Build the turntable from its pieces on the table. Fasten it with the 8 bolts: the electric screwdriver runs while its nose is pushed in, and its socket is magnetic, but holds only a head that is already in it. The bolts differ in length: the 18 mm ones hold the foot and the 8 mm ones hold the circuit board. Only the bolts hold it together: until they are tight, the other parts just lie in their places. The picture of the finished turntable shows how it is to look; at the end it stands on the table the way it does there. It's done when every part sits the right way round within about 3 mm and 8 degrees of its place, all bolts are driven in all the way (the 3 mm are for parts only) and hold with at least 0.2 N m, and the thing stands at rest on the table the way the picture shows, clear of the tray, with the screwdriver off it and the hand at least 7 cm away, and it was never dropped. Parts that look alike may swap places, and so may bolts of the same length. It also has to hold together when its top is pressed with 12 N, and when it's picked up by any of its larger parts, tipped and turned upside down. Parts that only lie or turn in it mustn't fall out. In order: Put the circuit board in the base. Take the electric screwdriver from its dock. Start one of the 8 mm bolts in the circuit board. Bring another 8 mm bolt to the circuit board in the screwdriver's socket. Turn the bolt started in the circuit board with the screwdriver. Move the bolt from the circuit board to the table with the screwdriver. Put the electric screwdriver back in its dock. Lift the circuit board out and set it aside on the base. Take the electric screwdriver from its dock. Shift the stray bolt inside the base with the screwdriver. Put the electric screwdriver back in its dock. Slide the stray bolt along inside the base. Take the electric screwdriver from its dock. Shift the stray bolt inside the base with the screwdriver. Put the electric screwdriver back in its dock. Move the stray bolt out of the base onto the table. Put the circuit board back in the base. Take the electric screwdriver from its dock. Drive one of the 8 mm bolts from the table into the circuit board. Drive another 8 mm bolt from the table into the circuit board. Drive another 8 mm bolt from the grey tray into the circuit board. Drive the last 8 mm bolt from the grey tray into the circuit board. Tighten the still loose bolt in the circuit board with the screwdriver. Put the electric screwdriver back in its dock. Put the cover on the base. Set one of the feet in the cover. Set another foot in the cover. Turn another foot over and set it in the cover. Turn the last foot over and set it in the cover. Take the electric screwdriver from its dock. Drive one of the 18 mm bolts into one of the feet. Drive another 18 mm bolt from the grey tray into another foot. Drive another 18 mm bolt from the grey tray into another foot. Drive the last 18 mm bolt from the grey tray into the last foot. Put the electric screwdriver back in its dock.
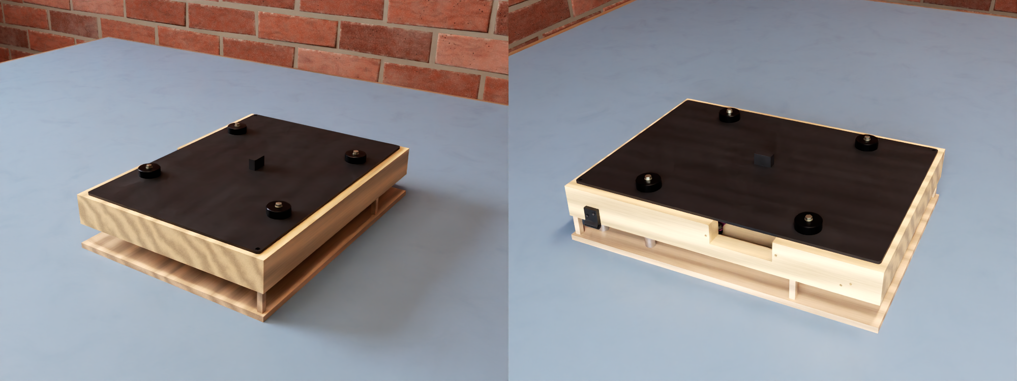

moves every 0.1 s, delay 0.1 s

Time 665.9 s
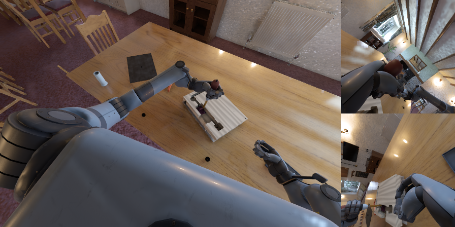C562 R594630281426498567554557562000t518539607i524550609m506543572r487541564e588575159 L553604324534497406406503466000t538441604i524463571m506465570r488468564e443602307 E521562

L499501500i500493485m502491486r500488490
Li500493484m502491486r500488490
L500500500i500493484m502490486r500488490
L499501499i500493484m502490486r500488490
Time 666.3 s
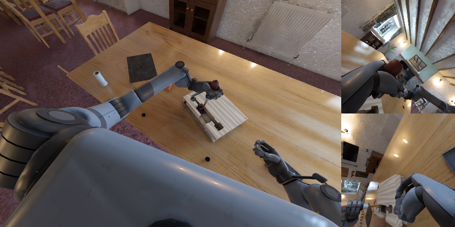C562 R594630281426498567554557562000t518539607i524550609m506543572r487541564e588575159 L553605324534497406406503466000t538441604i524463571m506465570r488468564e443602307 E521562

L499501499i500493485m502490486r500488490
L499501499i500493485m502491486r500488490
L500501499i500493484m502491486r500488490
L500502500i500493484m502490485r500488490
